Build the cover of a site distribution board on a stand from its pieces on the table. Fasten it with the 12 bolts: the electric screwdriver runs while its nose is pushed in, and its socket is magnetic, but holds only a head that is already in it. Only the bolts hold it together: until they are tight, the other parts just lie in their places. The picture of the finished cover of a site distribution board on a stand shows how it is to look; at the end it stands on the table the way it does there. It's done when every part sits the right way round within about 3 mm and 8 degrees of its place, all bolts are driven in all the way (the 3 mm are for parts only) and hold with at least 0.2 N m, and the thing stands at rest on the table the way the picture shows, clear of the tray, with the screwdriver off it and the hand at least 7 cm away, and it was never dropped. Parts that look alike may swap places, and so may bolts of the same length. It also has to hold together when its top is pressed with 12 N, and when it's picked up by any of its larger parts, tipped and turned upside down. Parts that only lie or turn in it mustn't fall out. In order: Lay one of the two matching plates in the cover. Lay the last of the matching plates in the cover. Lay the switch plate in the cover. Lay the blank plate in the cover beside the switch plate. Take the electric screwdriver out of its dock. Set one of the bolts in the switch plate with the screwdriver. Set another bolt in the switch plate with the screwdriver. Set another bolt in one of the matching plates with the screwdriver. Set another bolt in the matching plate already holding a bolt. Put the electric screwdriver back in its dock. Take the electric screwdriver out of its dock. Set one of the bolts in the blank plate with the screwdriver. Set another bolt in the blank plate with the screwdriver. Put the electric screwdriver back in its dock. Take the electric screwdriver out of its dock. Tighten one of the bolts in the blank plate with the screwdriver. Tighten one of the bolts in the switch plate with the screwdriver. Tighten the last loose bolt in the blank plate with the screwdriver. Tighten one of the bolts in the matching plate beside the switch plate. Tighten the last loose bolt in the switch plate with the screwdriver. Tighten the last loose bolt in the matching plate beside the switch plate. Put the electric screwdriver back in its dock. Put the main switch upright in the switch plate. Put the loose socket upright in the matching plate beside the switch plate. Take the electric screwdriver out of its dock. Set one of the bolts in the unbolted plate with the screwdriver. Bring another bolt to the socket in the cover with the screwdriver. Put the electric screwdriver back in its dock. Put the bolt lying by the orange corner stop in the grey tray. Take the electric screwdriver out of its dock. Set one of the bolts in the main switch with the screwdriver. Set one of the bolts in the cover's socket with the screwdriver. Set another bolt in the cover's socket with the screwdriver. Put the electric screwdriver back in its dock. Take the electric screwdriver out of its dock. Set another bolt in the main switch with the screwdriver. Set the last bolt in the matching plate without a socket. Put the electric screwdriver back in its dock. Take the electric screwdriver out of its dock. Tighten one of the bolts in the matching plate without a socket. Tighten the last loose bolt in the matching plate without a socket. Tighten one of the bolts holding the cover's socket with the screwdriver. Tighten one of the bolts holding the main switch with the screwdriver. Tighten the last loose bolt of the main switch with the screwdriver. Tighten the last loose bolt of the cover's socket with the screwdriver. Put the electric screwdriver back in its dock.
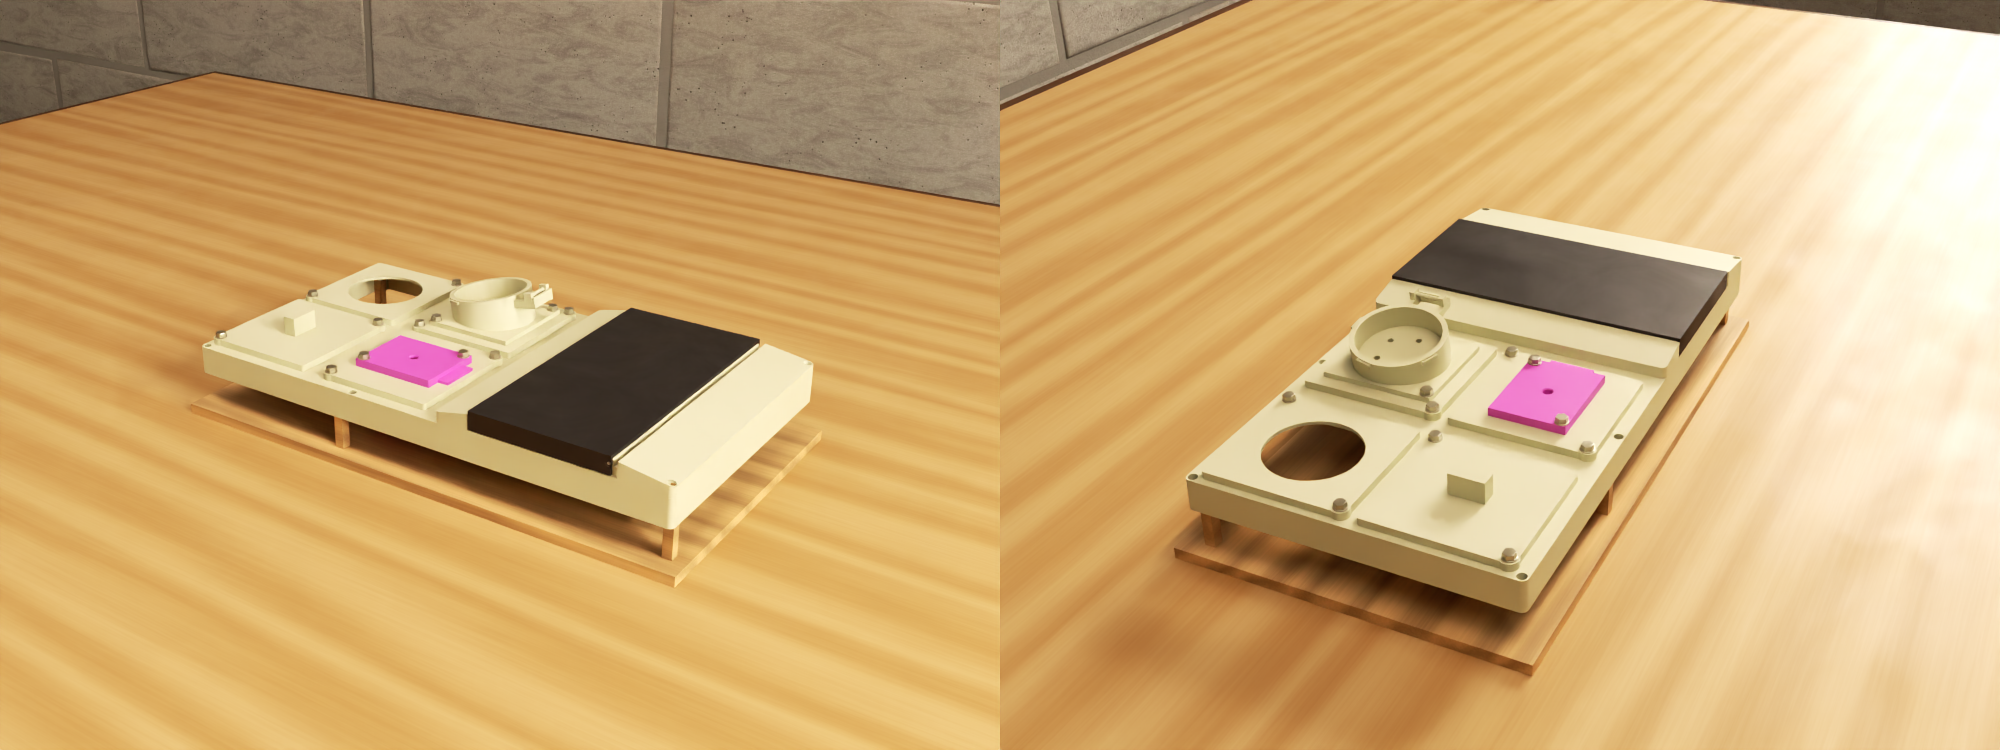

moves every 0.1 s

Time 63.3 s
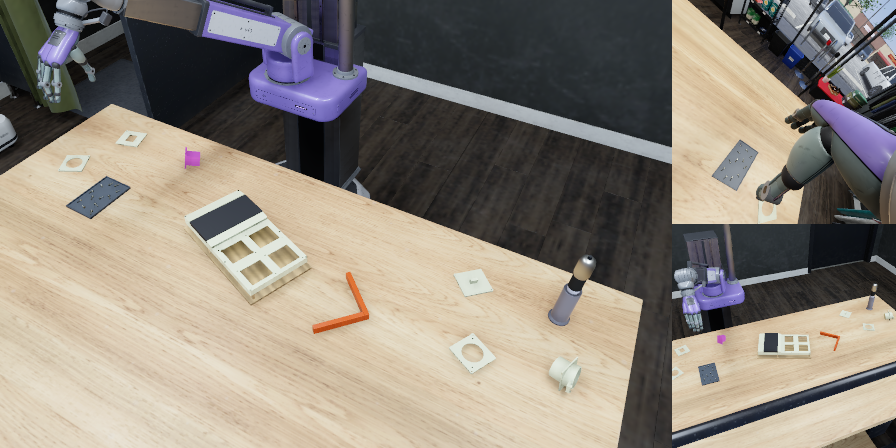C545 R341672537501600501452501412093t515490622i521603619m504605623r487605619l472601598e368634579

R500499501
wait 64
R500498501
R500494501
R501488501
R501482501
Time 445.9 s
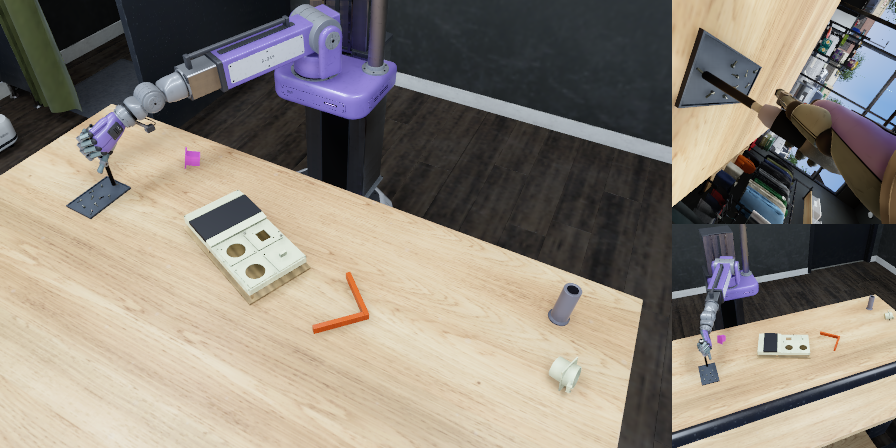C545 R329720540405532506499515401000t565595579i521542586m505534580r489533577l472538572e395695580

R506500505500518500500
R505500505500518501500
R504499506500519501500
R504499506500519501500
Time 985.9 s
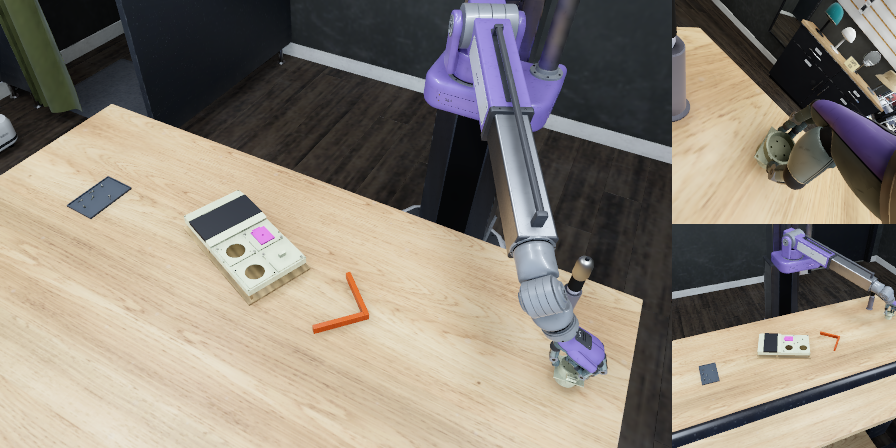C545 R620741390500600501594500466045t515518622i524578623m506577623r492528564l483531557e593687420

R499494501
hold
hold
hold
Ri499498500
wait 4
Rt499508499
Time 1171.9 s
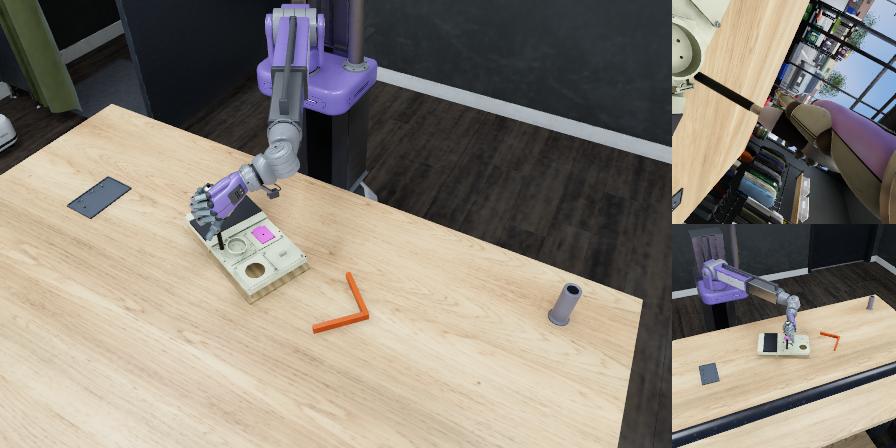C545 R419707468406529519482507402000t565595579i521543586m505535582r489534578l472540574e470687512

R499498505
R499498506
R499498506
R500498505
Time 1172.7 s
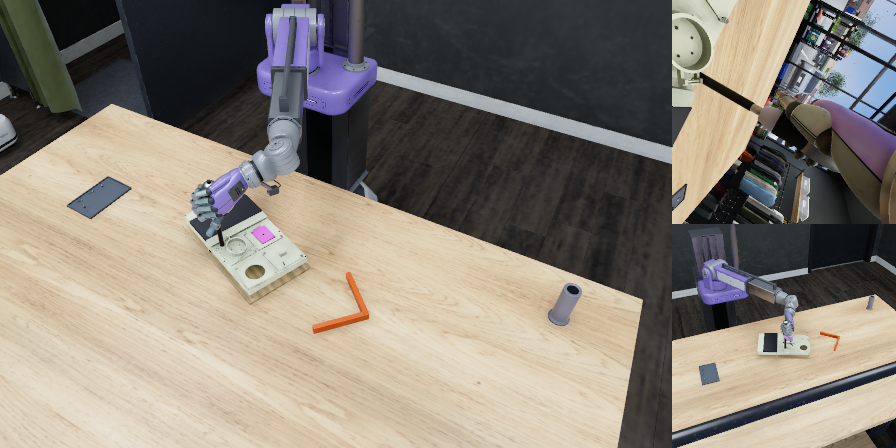C545 R419707472406529519482507402000t565595579i521543586m505535582r489534578l472540574e469688515

R500498506
R501498505
R501498504
R501498504
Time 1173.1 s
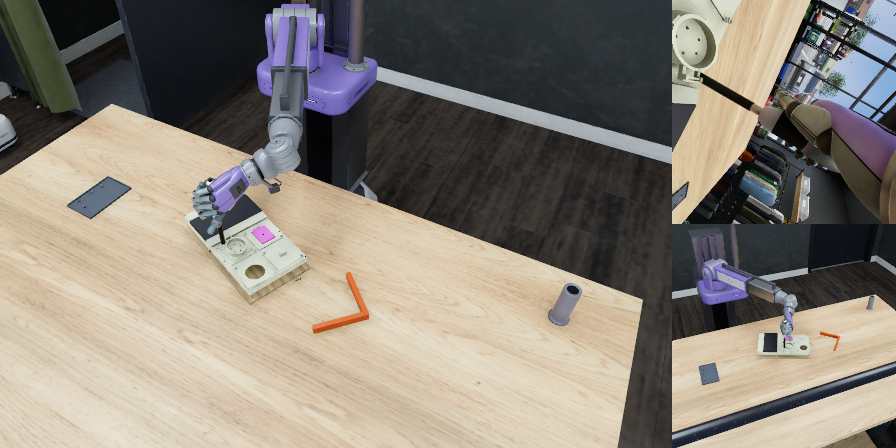C545 R419707473406529519482507402000t565595579i521543586m505535582r489534578l472540574e470687517

R501498504
R501498504
R501498504
hold
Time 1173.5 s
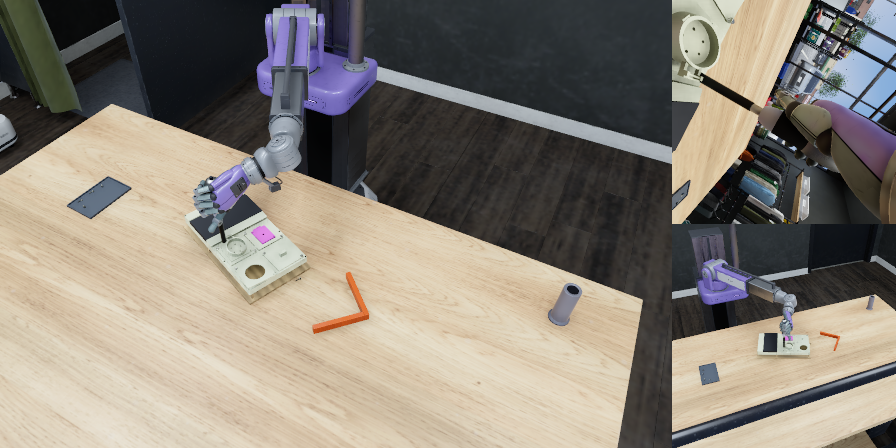C545 R420707475406529519482507402000t565595579i521543586m505535582r489534578l472540574e470687518

hold
hold
hold
hold
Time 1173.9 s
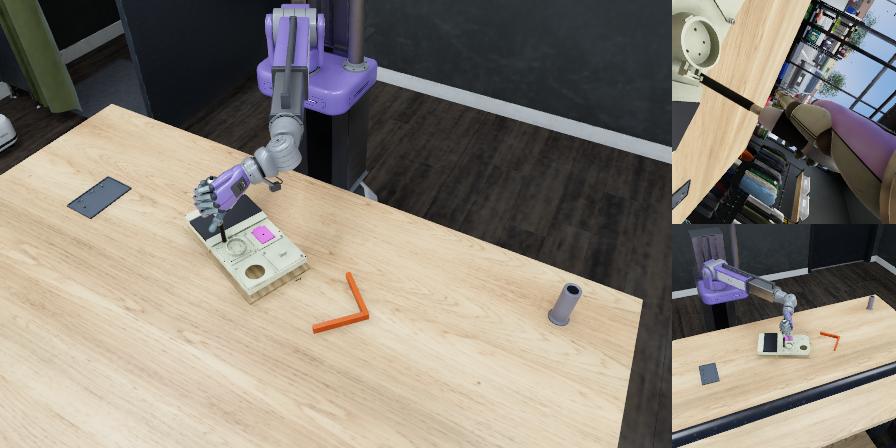C545 R420707475406529519482507402000t565595579i521543586m505535582r489534578l472540574e470687518

hold
R499498501
R499497500
R499495498
R499491498
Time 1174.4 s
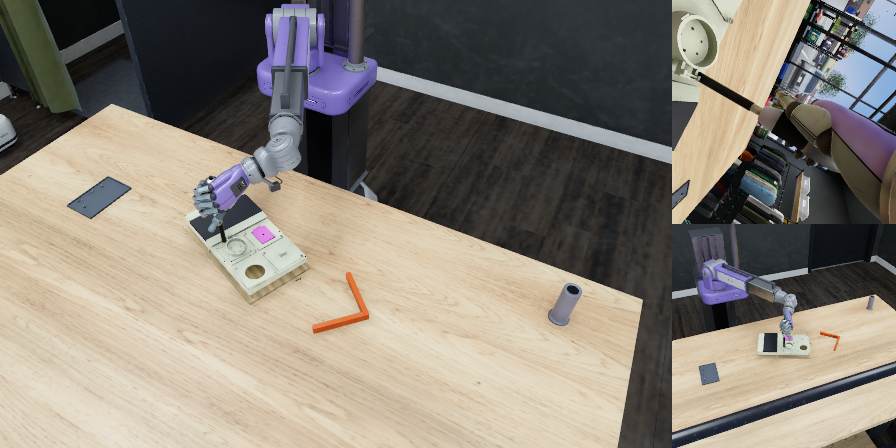C545 R420706474406529519482508402000t565595579i521543586m505535582r489534578l472540574e470687517

R499486498
R502484498
R507485497
R515489494
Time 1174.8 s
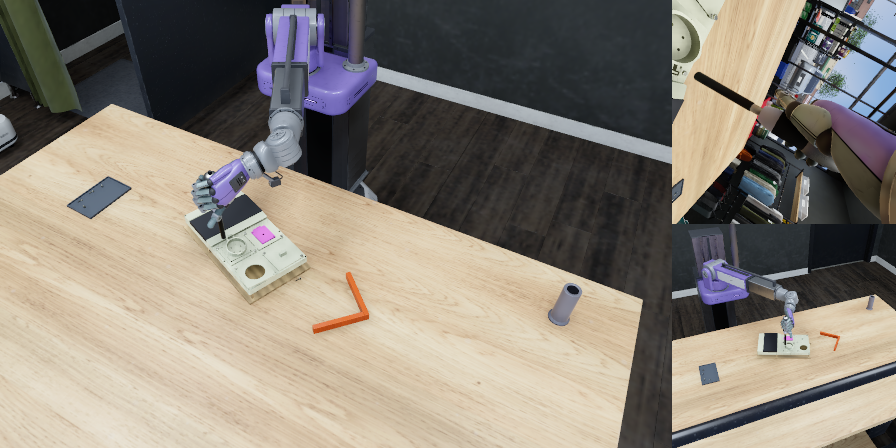C545 R421701472406529519482508402000t565595579i521543586m505535582r489534578l472540574e471682516

R521494491
R524497488
R524498488
R519498491
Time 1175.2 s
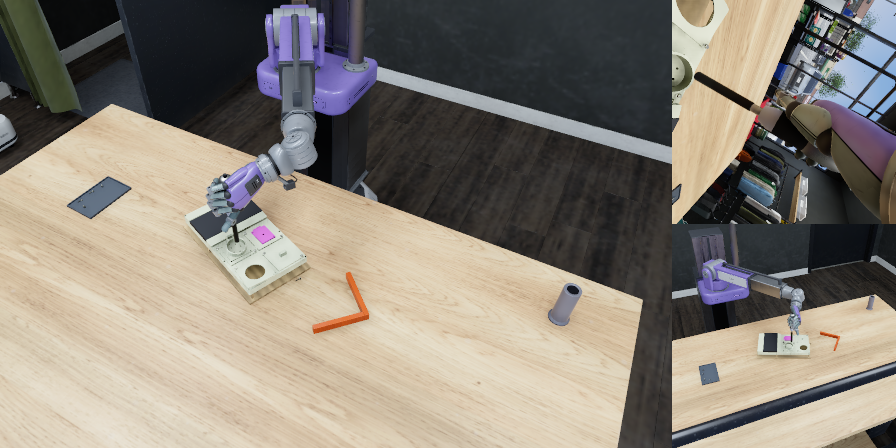C545 R431700467406529519482508402000t565595579i521543586m505535582r489534578l472540574e479681511

R513498495
R506499498
hold
hold
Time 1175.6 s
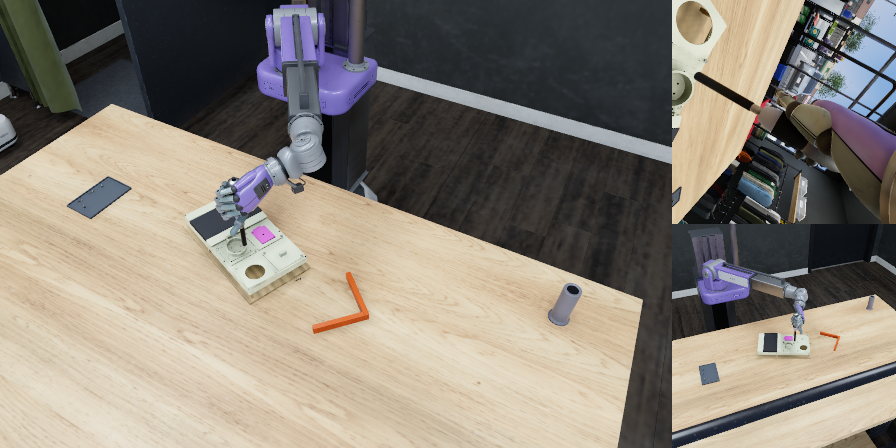C545 R434700465406529519482508402000t565595579i521543586m505535582r489534578l472540574e482681509

R500498502
hold
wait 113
R502498500499499500500
R506498498499498500500
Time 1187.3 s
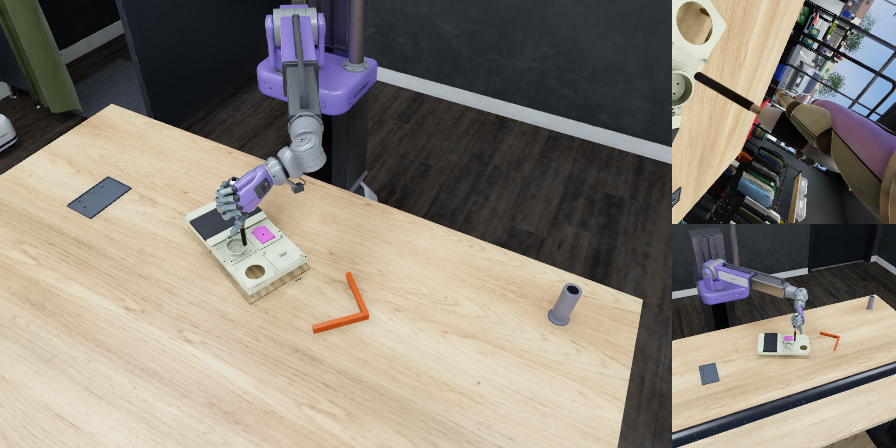C545 R434700465406529519483507402000t565595579i521543586m505535582r489534578l472540574e483681509

R513499495500497500500
R520499491500495499500
R526500487500493499500
R531500485500492499500
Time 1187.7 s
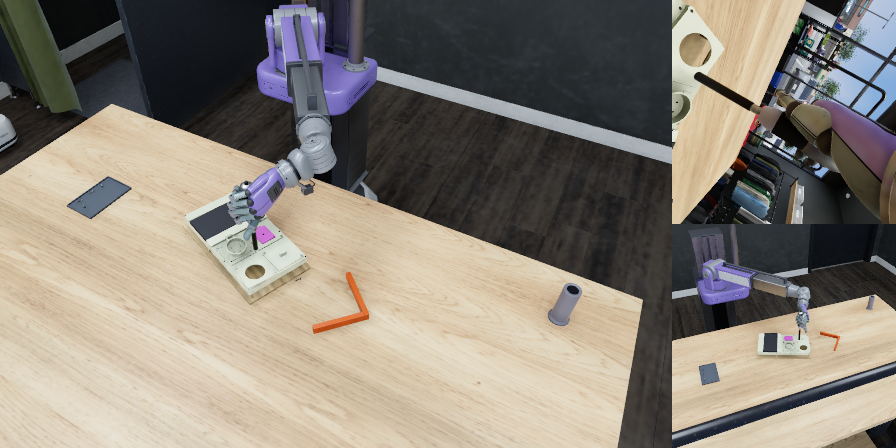C545 R442700461405529512490507401000t565595579i521543586m505535582r489534578l472540574e488682508

R533500485500492500500
R535500484500491500500
R532500485499491499500
R528499487499492499500
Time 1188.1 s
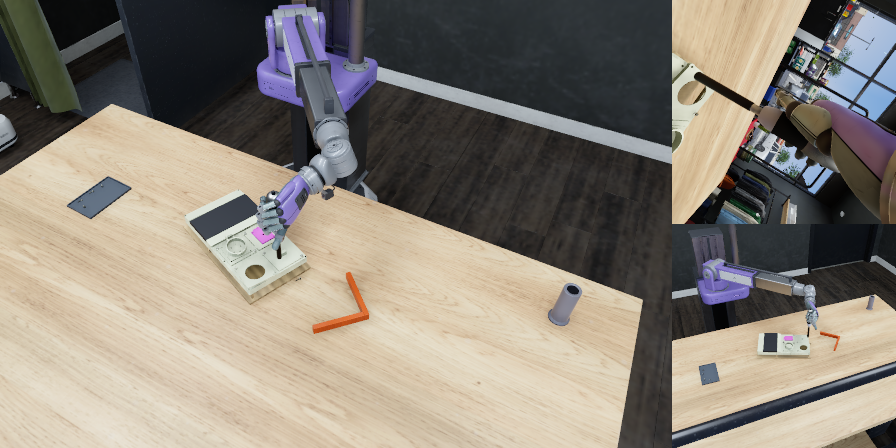C545 R457701453404529500502507400000t565595579i521543586m505535582r489534578l472540574e498682506

R521498491500494499500
R514498494500496500500
R507498498
R503498500500499499500
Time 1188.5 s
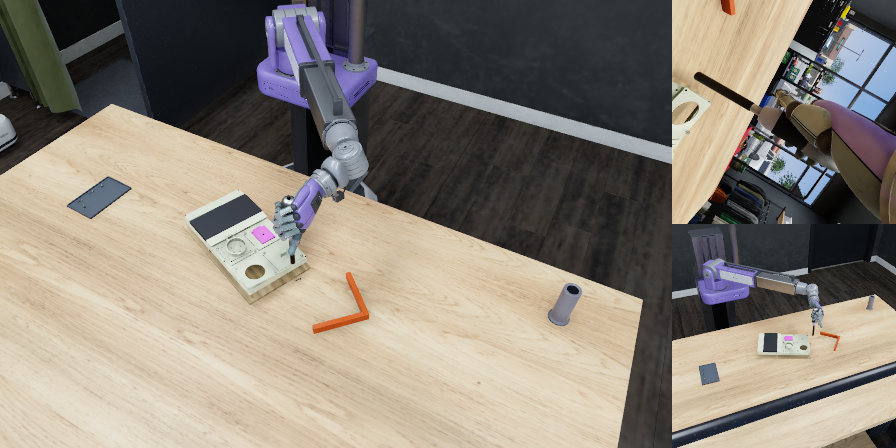C545 R464702450404528494508507401000t565595579i521543586m505535582r489534578l472540574e503683505

hold
hold
hold
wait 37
R499499502
